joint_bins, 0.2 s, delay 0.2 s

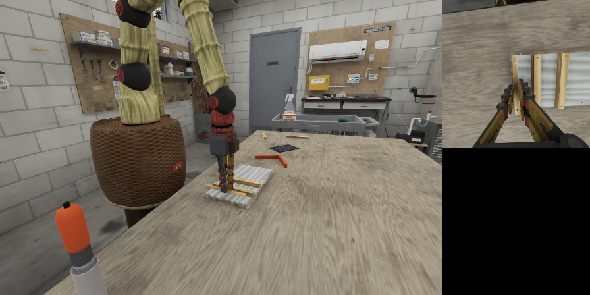R joints 12 15 46 101 2 19 -10, 468 -92 822, 0 1 -100, 8 100 1, 10. Torso joints 261. Base. Camera 720 -636 1141, -41 86 -29, 91 42 -3

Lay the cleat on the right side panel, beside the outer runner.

129 129 128 127 130 129 126 15 128 128 128 128
